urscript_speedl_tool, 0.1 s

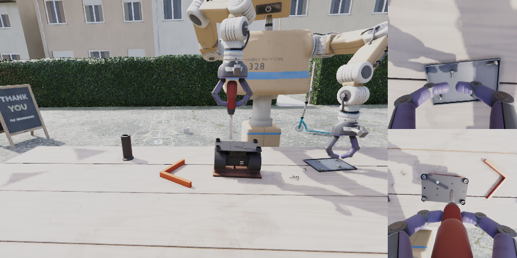R 122 126 677, -1 100 4, -100 -1 6, 23, tips 0 -21 130, 0 19 130. L 534 331 697, -1 100 0, -100 -1 -3, 8, tips 0 13 130, 0 -12 130. Base. Camera 366, -1 28 96, 100 2 0

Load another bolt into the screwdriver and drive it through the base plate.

speedl(in_tool([0.000, 0.000, 0.000, 0.00, 0.00, 0.00]), a=5) # right
rq_move(238) # right
set_thumb([0.000, 0.000, 0.000]) # right
set_index([0.000, 0.000, 0.000]) # right
speedl(in_tool([-0.001, 0.001, 0.025, 0.04, 0.01, 0.14]), a=5) # left
rq_move(237) # left
set_thumb([0.000, 0.000, 0.000]) # left
set_index([0.000, 0.000, 0.000]) # left
set_base([0.000, 0.000, 0.00])
